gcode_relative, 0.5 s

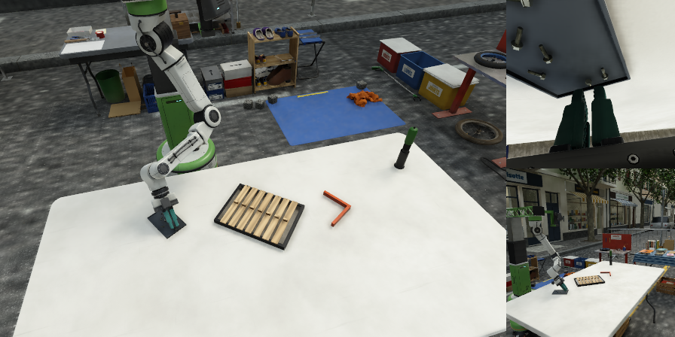R 790 -69 31, 62 18 -76, -29 96 -1, 10. Base. Camera 1609 83 1032, -71 16 -68, 24 97 -3

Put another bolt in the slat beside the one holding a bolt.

G91 G1 X0.2 Y-0.1 Z-3.6
